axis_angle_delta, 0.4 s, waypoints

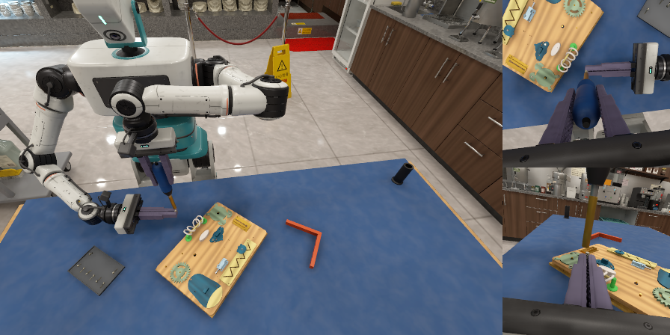R 359 50 88, 7 99 -8, 100 -7 0, 2. L 356 60 262, 0 0 -100, 2 -100 0, 33. Base. Camera 801 238 768, -67 12 -73, 15 99 2

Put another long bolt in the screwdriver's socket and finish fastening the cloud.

right position: 0.0 0.0 0.0; rotation: -0.01 0.95 -0.30 0.3; gripper: 0.0
left position: 0.5 0.0 -0.6; rotation: 0.28 0.93 0.23 0.4; gripper: 2.3
base: 0.0 0.0 0.0
